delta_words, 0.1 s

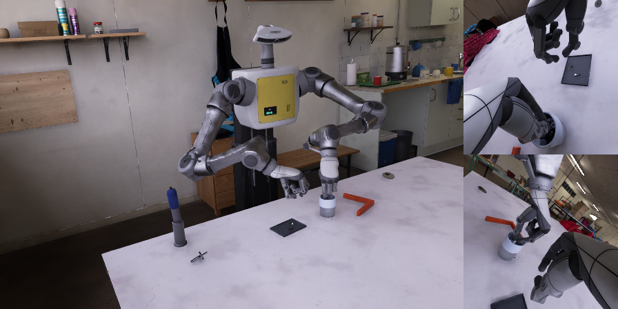R 209 553 1214, 25 97 -3, 96 -26 -12, 1, tips 18 38 122, 19 64 123, 7 47 80, -11 43 72. L 324 582 1278, 2 98 18, 13 -18 97, 0, tips 17 -41 133, 18 -56 134, 7 -49 68, -11 -46 60. Base. Camera 1427, -2 29 96, 100 7 0

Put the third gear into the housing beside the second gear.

R right 0 tipaway 0 open 1t500500500i500500500m500500500r500500500 L left 1 up 2 tipaway 0t501483494i502512495m500500500r500501501 B500500500
